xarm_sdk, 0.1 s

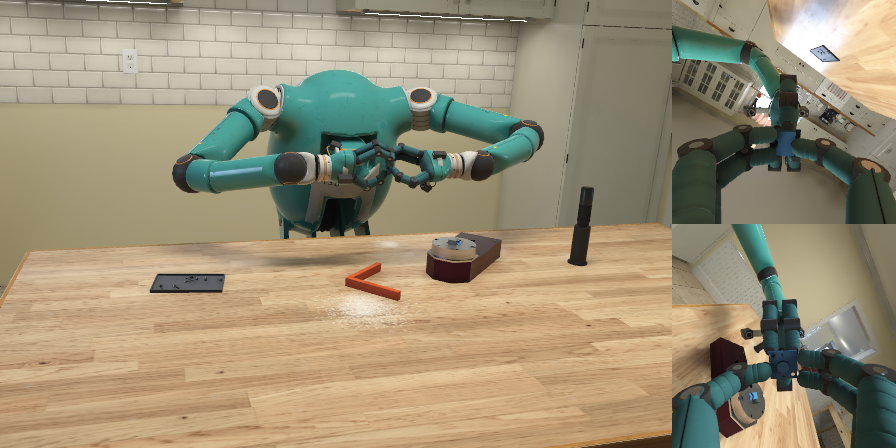R 503 -4 236, 0 100 0, 50 0 86, 24, tips 0 -21 129, 12 20 130, -12 20 131. L 501 -6 236, 2 -100 1, 87 1 -50, 14, tips 0 16 129, 12 -15 130, -12 -15 130. Base. Camera 1915 -524 527, -92 26 -28, 26 97 4
right.set_servo_cartesian([503.2, -3.9, 235.7, 90.0, -30.2, 179.9])
right.set_gripper_position(161)
right.move_thumb(0.0, -20.7, 129.0)
right.move_index(11.5, 20.2, 130.4)
right.move_middle(-11.5, 20.2, 130.6)
left.set_servo_cartesian([500.5, -6.1, 236.1, -88.9, 60.0, -178.0])
left.set_gripper_position(93)
left.move_thumb(0.0, 16.1, 129.2)
left.move_index(11.5, -15.1, 130.4)
left.move_middle(-11.5, -14.6, 130.3)
base.move(0.0, 0.0, 0.0)

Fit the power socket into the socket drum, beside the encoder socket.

right.set_servo_cartesian([503.2, -3.7, 235.7, 90.0, -30.2, 179.9])
right.set_gripper_position(265)
right.move_thumb(0.0, -29.8, 129.5)
right.move_index(11.5, 28.3, 130.5)
right.move_middle(-11.5, 28.2, 130.6)
left.set_servo_cartesian([500.6, -6.3, 236.1, -88.9, 59.9, -178.0])
left.set_gripper_position(0)
left.move_thumb(0.0, 13.2, 127.3)
left.move_index(11.5, -12.2, 129.4)
left.move_middle(-11.5, -12.0, 129.4)
